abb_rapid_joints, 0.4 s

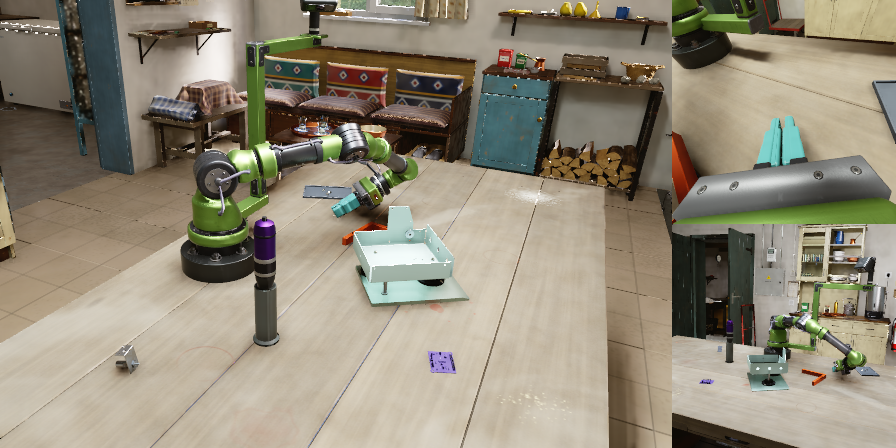R joints -43 78 42 56 -61 137 -11, 121 383 778, -68 -53 -50, -61 79 0, 6. Camera 668 -895 1361, -36 84 -41, 91 41 4
MoveAbsJ [-42.9,78.0,42.2,55.7,-60.7,137.2,-11.5], vmax, fine, tool0;
g_MoveTo 6.1;

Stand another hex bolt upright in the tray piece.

MoveAbsJ [-36.0,69.1,44.9,68.0,-57.2,130.7,-1.1], vmax, fine, tool0;
g_MoveTo 0.0;
